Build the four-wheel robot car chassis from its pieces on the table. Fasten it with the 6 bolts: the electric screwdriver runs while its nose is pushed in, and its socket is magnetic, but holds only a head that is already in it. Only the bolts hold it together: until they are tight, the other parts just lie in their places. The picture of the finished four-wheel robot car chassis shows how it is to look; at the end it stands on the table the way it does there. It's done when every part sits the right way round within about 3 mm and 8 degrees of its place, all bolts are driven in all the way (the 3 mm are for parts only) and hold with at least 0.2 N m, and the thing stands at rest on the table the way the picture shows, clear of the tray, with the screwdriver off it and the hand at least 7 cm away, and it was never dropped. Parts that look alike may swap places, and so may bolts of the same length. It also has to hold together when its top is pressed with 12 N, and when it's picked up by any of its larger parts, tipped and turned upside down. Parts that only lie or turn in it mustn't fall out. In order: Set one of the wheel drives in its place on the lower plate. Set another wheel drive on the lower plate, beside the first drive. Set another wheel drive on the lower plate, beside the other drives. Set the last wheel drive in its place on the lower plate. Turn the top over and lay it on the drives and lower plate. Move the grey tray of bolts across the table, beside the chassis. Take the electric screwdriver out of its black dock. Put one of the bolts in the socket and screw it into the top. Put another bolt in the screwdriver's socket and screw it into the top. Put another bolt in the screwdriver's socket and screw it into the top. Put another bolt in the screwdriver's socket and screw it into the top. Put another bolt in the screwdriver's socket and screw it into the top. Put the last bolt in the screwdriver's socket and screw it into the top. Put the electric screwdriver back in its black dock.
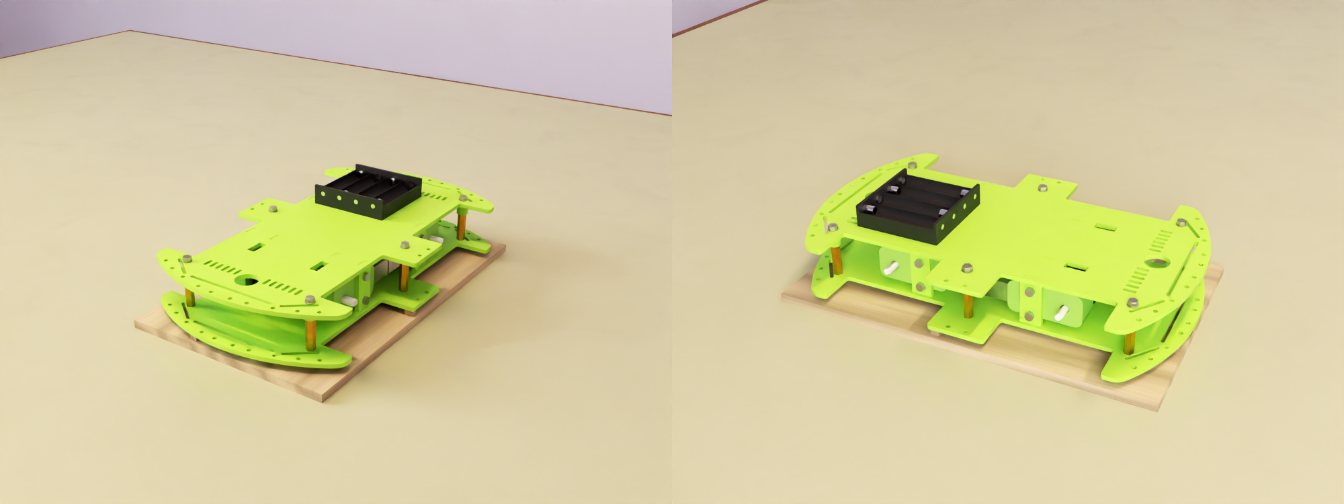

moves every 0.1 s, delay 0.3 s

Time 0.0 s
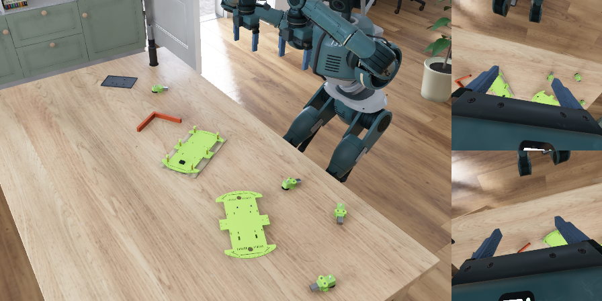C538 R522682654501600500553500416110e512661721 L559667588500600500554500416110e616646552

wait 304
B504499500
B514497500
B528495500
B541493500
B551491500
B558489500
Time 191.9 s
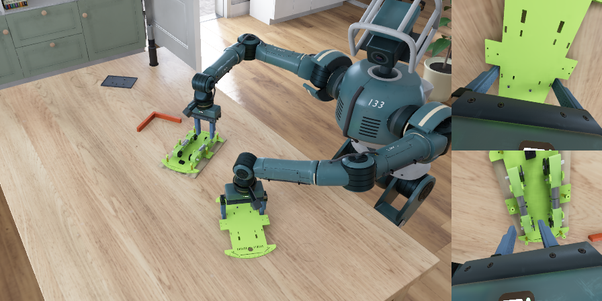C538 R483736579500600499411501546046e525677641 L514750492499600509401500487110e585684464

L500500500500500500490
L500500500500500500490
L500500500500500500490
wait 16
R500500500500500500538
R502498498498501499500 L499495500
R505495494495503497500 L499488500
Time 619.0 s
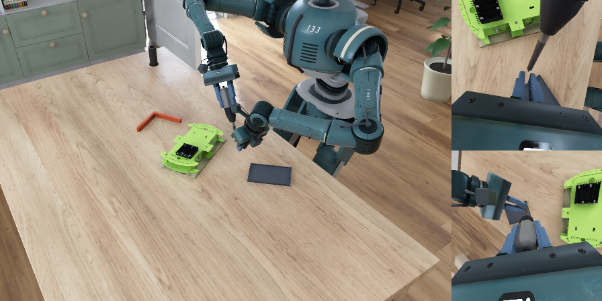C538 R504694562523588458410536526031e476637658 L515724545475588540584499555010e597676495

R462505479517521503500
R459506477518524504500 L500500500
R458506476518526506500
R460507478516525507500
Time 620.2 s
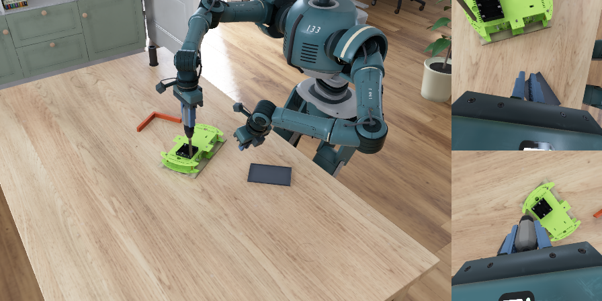C538 R472701547497600498447501585031e489637621 L516723544475588540584499555010e599675494

hold
hold
hold
hold
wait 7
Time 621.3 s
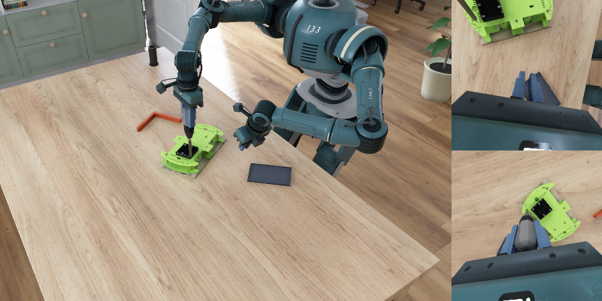C538 R472701547496600498447500585031e489637621 L516723544475588540584499555010e599675494

hold
hold
hold
hold
hold
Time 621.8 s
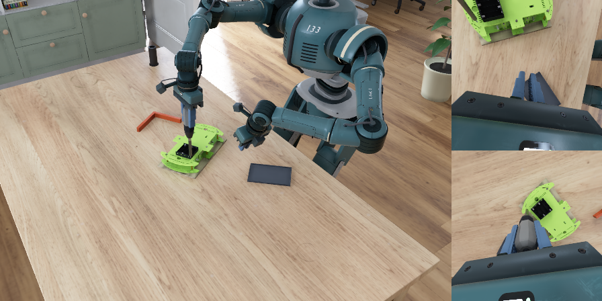C538 R472701547496600498447500585031e489637621 L516723544475588540584499555010e599675494

hold
hold
hold
hold
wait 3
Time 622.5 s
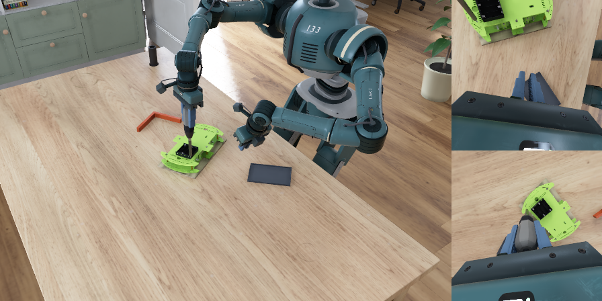C538 R472701547496600498447500585031e489637621 L516723544475588540584499555010e599675494

hold
hold
hold
hold
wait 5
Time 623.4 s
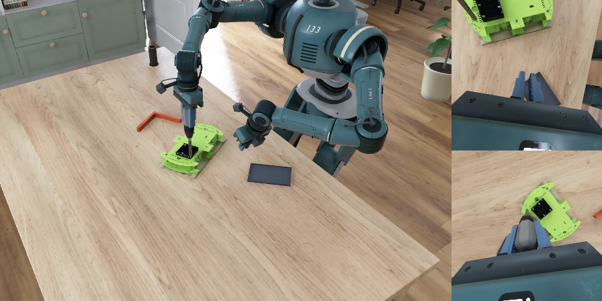C538 R472701547496600498447500585031e489637621 L516723544475588540584499555010e599675494

hold
hold
hold
hold
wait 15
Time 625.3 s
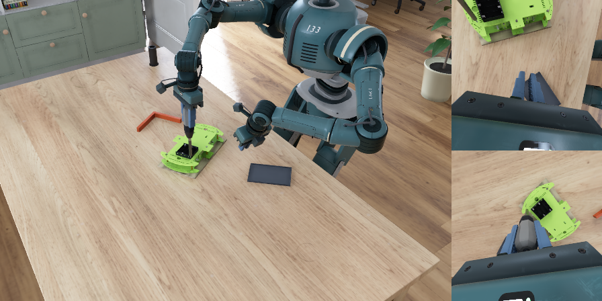C538 R472701547496600498447500585031e489637621 L516723544475588540584499555010e599675494

hold
hold
hold
hold
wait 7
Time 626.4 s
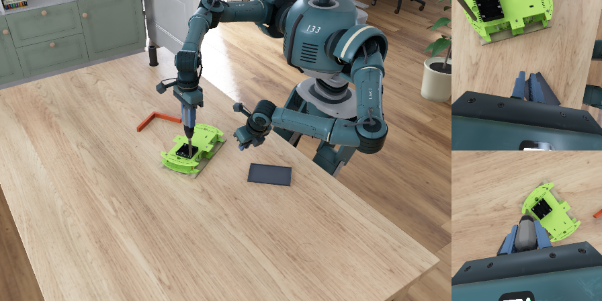C538 R472701547496600498447500585031e489637621 L516723544475588540584499555010e599675494

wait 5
R501502500
R501507499
R501510499
R500509499
R500506500
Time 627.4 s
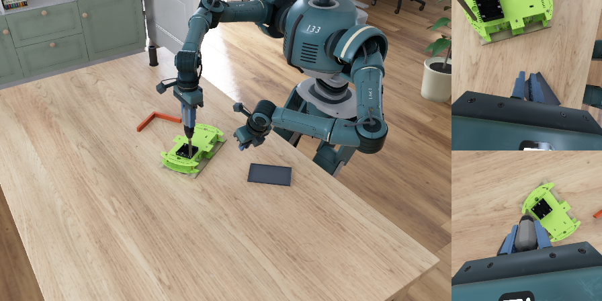C538 R472701547496600498447500585031e489637621 L516723544475588540584499555010e599675494

R500503501
R501502501
R500502501
hold
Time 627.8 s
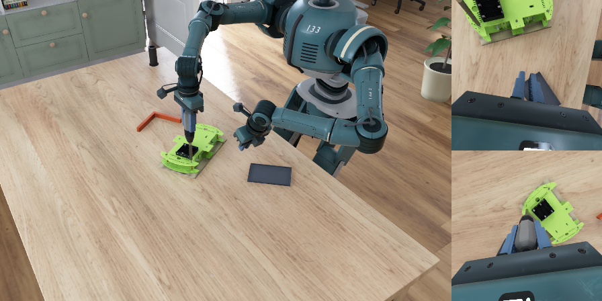C538 R472706547496600498447500585031e489639621 L516723544475588540584499555010e599675494

R500500500
hold
hold
hold
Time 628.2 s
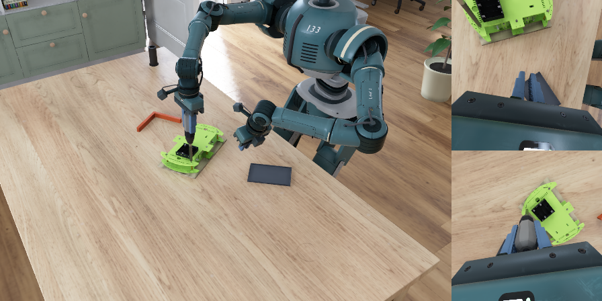C538 R472707547496600497447500585031e489639621 L516723544475588540584499555010e599675494

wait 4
R500502500 L498501502501500500500
R500505500 L494502506502500501500
R500506501 L484505517504500503500
R500507501 L473507529505500504500
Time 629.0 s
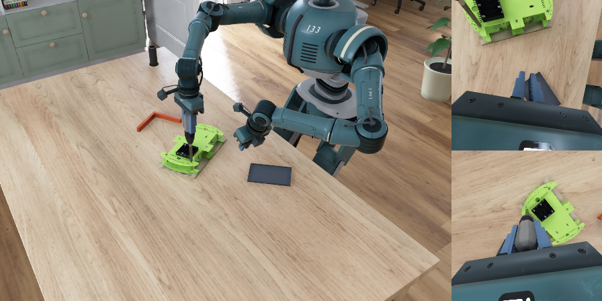C538 R472707547496600498447500585031e489639621 L516723544475588540584499555010e599675494

R500507501 L466509536507500505500
L464509539507500506500
L462508541508500506500e467515519
L460508543508500506500
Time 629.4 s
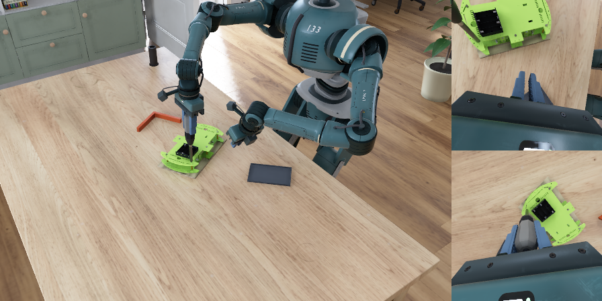C538 R472708547496600497447500585031e489640621 L508725553472584546584498555010e594679496

R500506500 L462509540508500506500
L466510537507500506500
L474514526505500505500
L484520516503500503500
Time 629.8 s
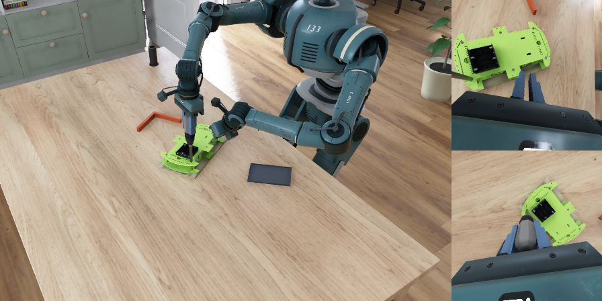C538 R472708547496600497447500585031e489640621 L492729571465576555584499554010e580686505

R500505501 L492521507502500502500
R501506501 L497518502
L499511499
R500506501 L500506499
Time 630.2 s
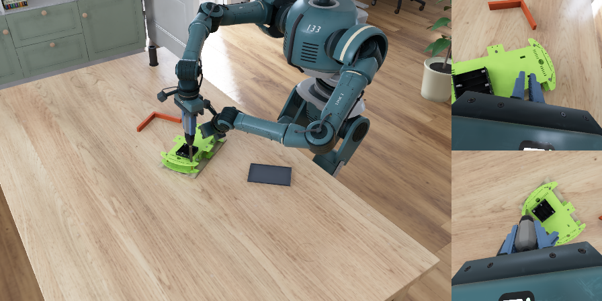C538 R472708547497600497447500585031e489640620 L483736581462570561584500554010e571692514

hold
R500506500501500499500
hold
hold
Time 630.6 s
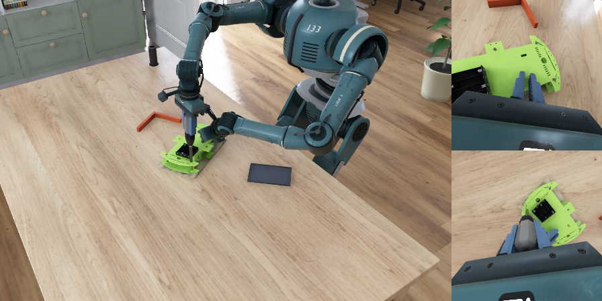C538 R472709547496600497447500585031e488640621 L482739581461569561584500554010e571695516

R500506501
hold
hold
hold
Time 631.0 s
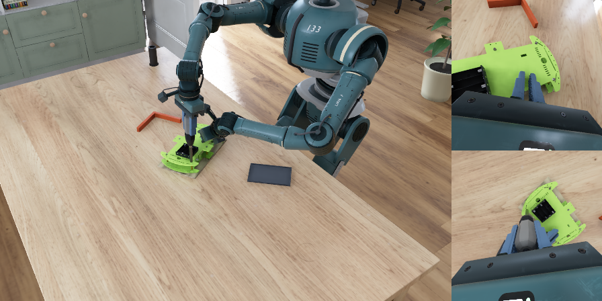C538 R472709547496600498447500585031e489640620 L482739581461569561584500554010e572695516

R500506501
hold
R500506501
R500507501
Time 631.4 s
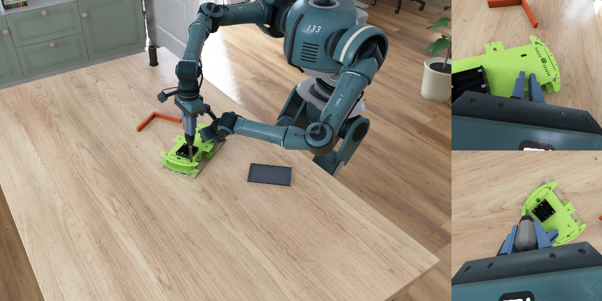C538 R472709547497600497447500585031e489641620 L482739581461569561584500554010e572695516

hold
hold
hold
hold
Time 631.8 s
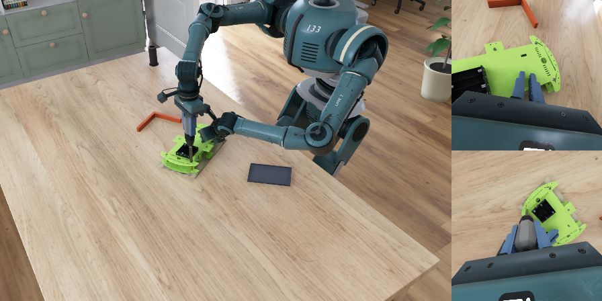C538 R472709547496600497447500585031e489641620 L482739581461569561584500554010e572695516

hold
hold
hold
hold
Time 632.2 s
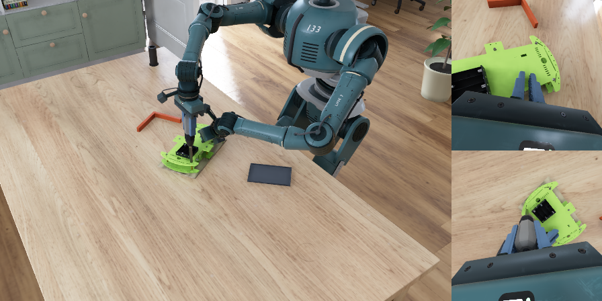C538 R472709547497600497446500584031e489641620 L482739581461569561584500554010e572695516

hold
hold
hold
hold
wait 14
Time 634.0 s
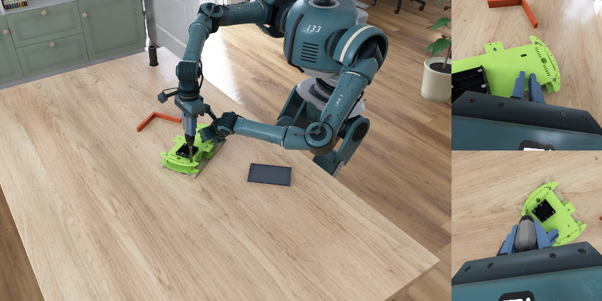C538 R472709547496600497447500585031e489641620 L482739581461569561584500554010e572695516

hold
hold
hold
hold
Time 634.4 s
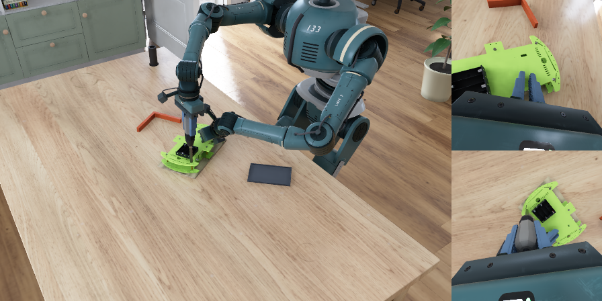C538 R472709547496600497447500585031e489641620 L482739581461569561584500554010e572695516

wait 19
R500503500
R500499500
R500491501
R501483502
R499474509 L501503500
R497474517 L501501500
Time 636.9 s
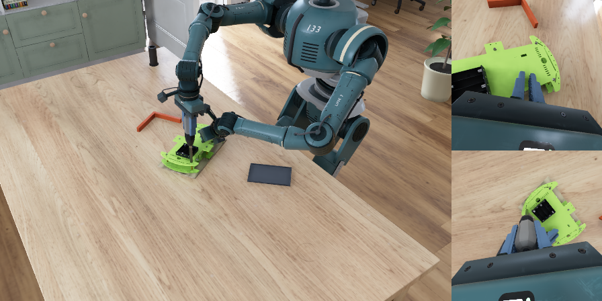C538 R472708547496600498447500585031e489640620 L482739581461569561584500554010e572695516

R493479531e487478532 L503494498
R491486543 L507486495499500500530
R489491549 L515481487
R487493551 L522481478500500500500
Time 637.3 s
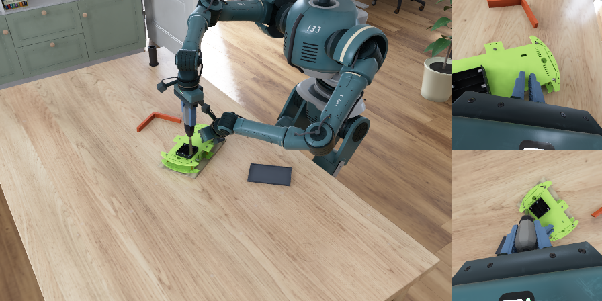C538 R472700551496600498447500585031e487635625 L482739581461569561584500554010e571695516

R488493553 L529484471
R489492556 L533486469
R488491557 L536486468
R488492555 L536486467
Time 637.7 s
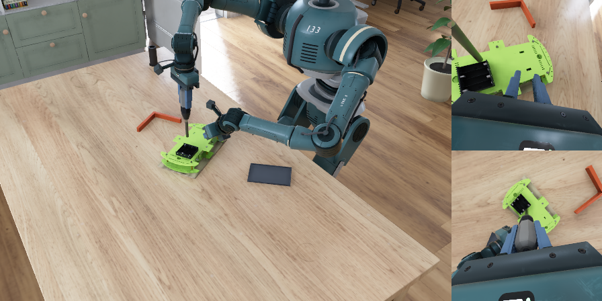C538 R467696570496600498447500585031e481628645 L488732576461569560584500554030e577692510

R488493552e502497549 L536486466
R489493550 L536487466
R489494550 L537487465
R489496550 L537488467
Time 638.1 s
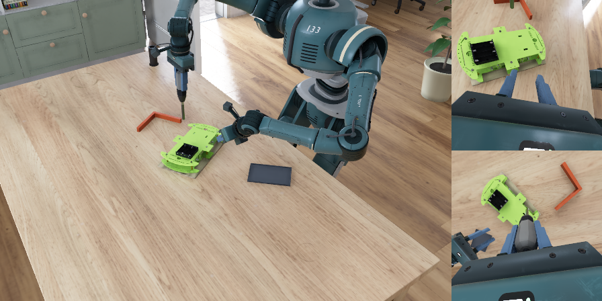C538 R463692594496600497447500585031e478626668 L503726561461569560584501554040e594687500

R489495550 L536487468
R491494549 L535487469
R493494539 L535487468
R495496526e510503520 L534488467
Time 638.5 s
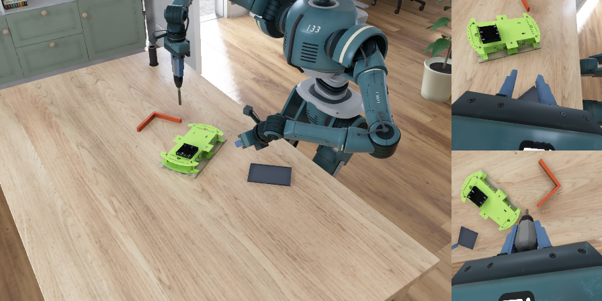C538 R459690615496600498447500585031e482628688 L518720547461569560584500554040e612680495

R497497513 L534490466
L533490467
L527491474
L518494484
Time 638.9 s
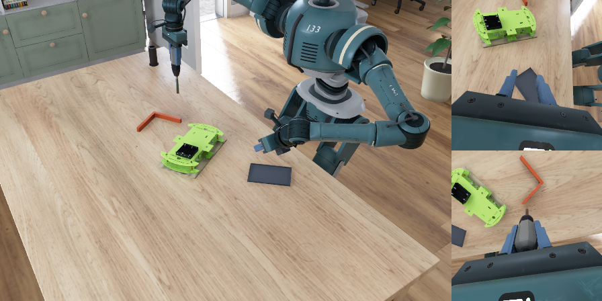C538 R456688632497600498447500585031e487631702 L532715533461569560584501554040e629671494

R499500500 L509497491
hold
R500499500
hold
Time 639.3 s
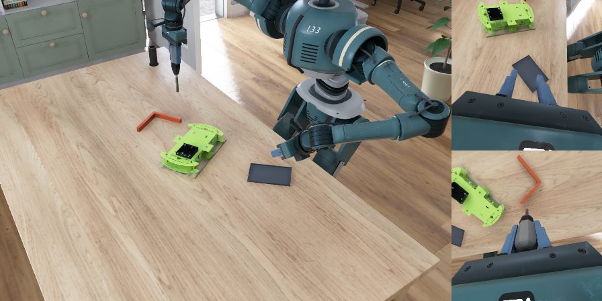C538 R456688633497600498447500585031e487631703 L544711521461569561584501554040e639663495

hold
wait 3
B498497500
B495492500
B491487500
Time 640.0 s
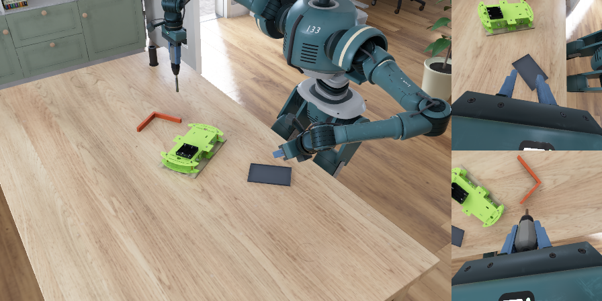C538 R455688633497600498447500585031e487631703 L544711521461569561584500554040e640662495

B488481500
B485476499
B482472499
B479469499
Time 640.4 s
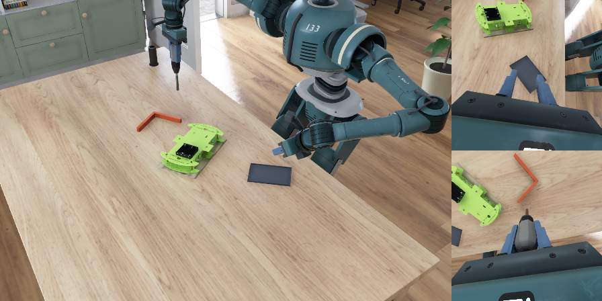C538 R455688638497600498447500585031e487631706 L544711525461569561584500554040e640662499

B477466500
B477464500
B476463499
B476463499
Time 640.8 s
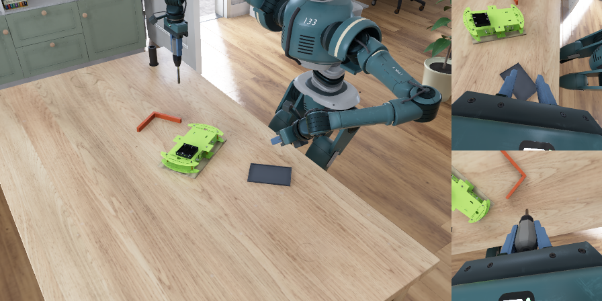C538 R456688653497600498447500585031e488631720 L545711540461569561584500554040e640662512

B476464499
B478466500
B479468500
B482472500
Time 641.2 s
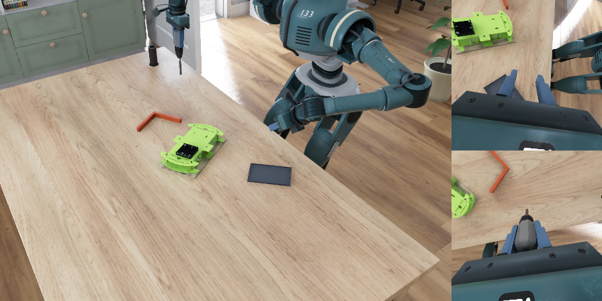C538 R456688672497600498447500585031e489631739 L545711559461569561584500554040e640662531

B484476499
B487480499
B490485500
B494490500
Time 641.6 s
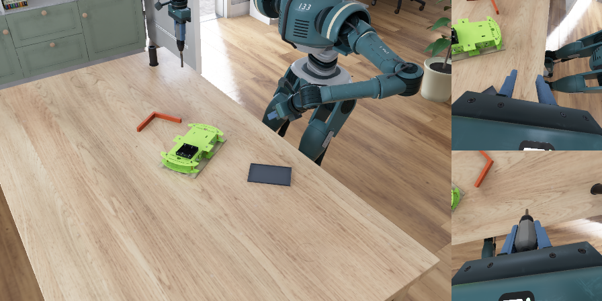C538 R457688688497600498447500585031e489631755 L545711575461569561584500553040e641662547

B497496500
hold
hold
hold
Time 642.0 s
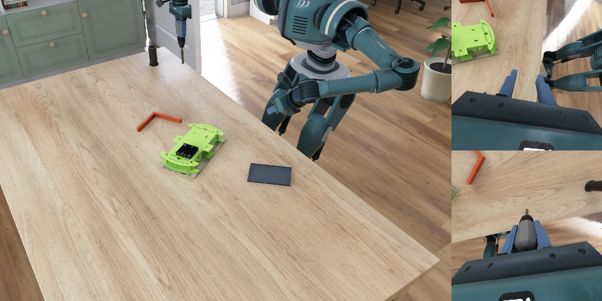C538 R457688695497600498447500585031e490631764 L545711582461569561585500553040e641662556

hold
hold
hold
hold
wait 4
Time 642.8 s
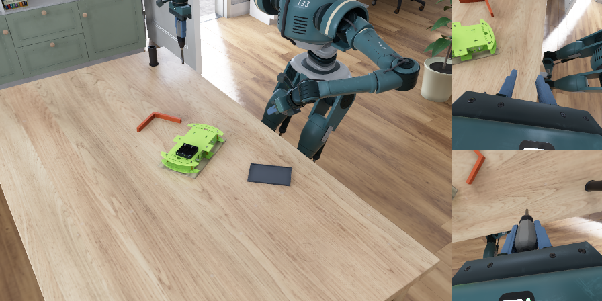C538 R457688695497600498447500585031e490631764 L546711582461569561585500553040e641662556

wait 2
R498499503
R494499509
R487499519
R479499530
R474498537
R471498540
R471498539
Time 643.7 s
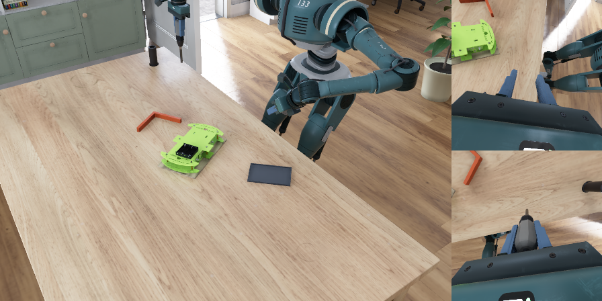C538 R455688699497600498447500585031e491633766 L546711582461569561585500553040e641662556

R471498540e506505510
R472499541
R474500541
R474501541
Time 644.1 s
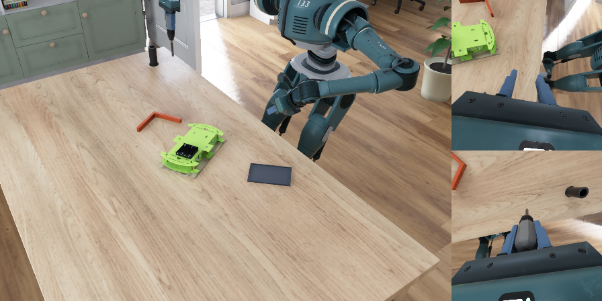C538 R443688715497600498447500585031e494637773 L546711582461569561585500553040e641662556

R473500540
R472499539
R472498539500499501500e495496493
R473499538
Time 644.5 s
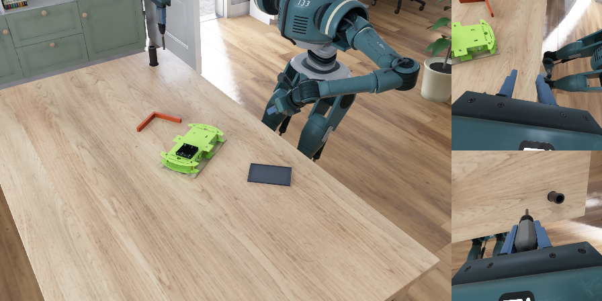C538 R432688733497600498447500585031e495639775 L546711582461569561585500553040e641662556

R476500532
R483503523
R491505512
R496504504
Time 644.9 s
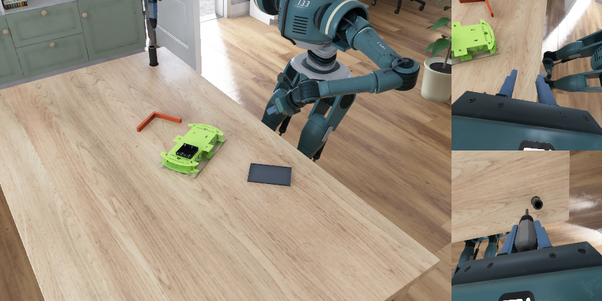C538 R420688751496600497446501584031e493639773 L546711582461569561585500553040e641662556

R499501501
hold
hold
hold
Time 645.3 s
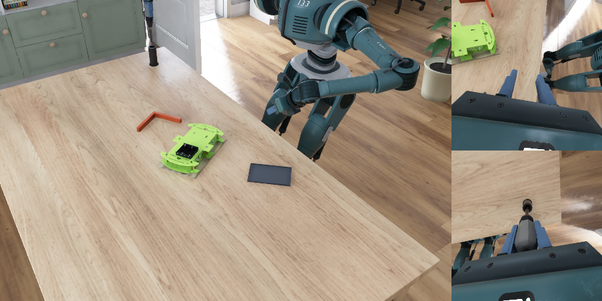C538 R415690757496600497446500584031e491639770 L546711582461569561585500553040e641662556

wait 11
R500500500
R500504500
R501508500
R501514500
R500518501
R500521501
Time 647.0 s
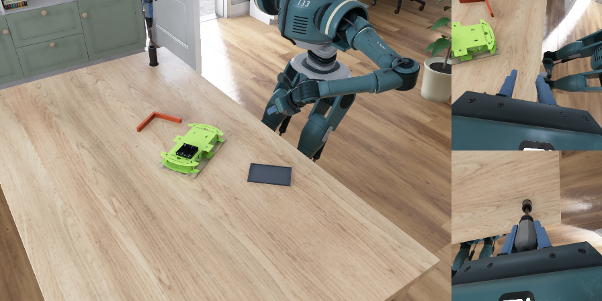C538 R415691757496600498446500584031e491639770 L546711582461569561585500553040e641662556

R500523500
R501528500
R501532500
R500532501
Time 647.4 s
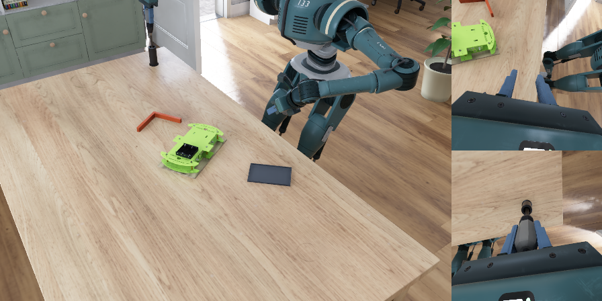C538 R415699758496600498446500584031e491642771 L545711582461569561585500553040e641662556

R500527500
R500519500
R500512500
R500506500
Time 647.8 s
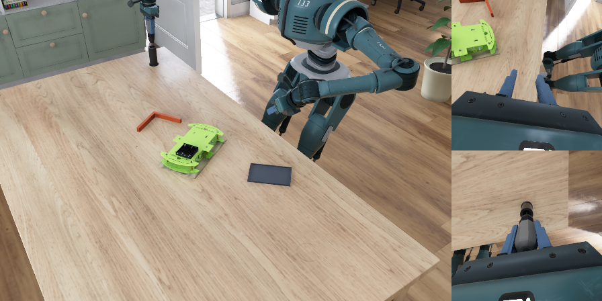C538 R415712758496600498447500585031e491646771 L545711582461569561585500553040e641662556

R501503501
hold
hold
hold
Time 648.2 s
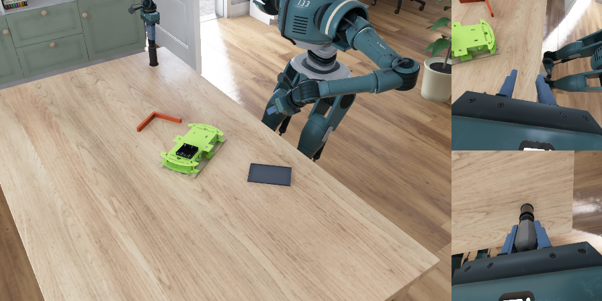C538 R415719757495600497446500584031e490648770 L546711582461569561585500553040e641662556

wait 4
R501503502501500499527
hold
R501501500
hold
hold
